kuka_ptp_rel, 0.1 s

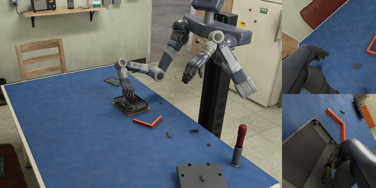R joints 2 39 4 70 38 -103 -98, 545 -124 814, 22 4 -97, -16 99 0, 2, tips 18 34 106, 18 58 108, 6 43 67, -10 41 60, -22 40 54. L joints 68 79 -35 119 78 -115 33, 386 306 1105, 0 0 -100, -100 -1 0, 96, tips 15 12 123, 21 -106 124, 4 -106 125, -13 -107 122, -28 -104 102. Torso joints 530. Base. Camera 1356 1382 1728, -46 -76 -45, -86 51 2

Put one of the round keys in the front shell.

R: PTP_REL {A1 0.42, A2 0.20, A3 -0.11, A4 -1.59, A5 -0.23, A6 0.89, A7 -1.37}
R: GRIP(0.0)
